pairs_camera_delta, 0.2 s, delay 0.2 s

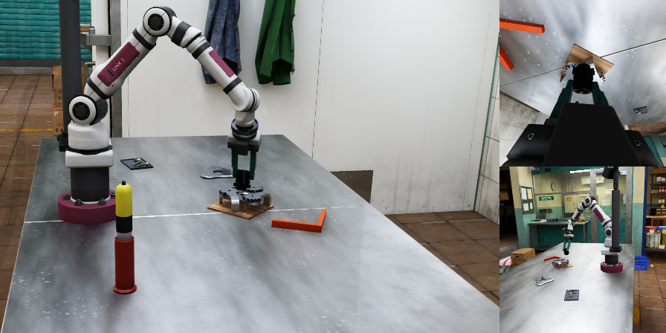R -16 19 1756, -2 75 66, -98 -13 12, 35. Camera 1391, 4 -96 -28

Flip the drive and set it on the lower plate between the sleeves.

position x=+5 y=-11 z=+61 rotation rx=+15.8 ry=+3.0 rz=-4.4 grip=-13
